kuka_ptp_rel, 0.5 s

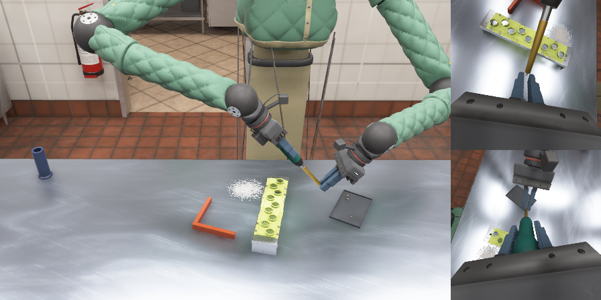R joints 68 49 -90 112 -87 44 -61, 678 -58 238, 1 66 -75, 91 31 28, 34. L joints 29 36 -49 104 71 -69 134, 681 55 119, 1 -62 -79, -100 0 -1, 9. Torso joints 849. Base. Camera 1618 -223 877, -83 -1 -56, -1 100 0

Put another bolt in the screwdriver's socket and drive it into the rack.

R: PTP_REL {A1 2.08, A2 0.77, A3 -0.97, A4 1.47, A5 -2.11, A6 3.22, A7 5.31}
R: GRIP(0.0)
L: PTP_REL {A1 -0.53, A2 2.03, A3 0.00, A4 1.44, A5 0.14, A6 -0.07, A7 -3.02}
L: GRIP(9.8)
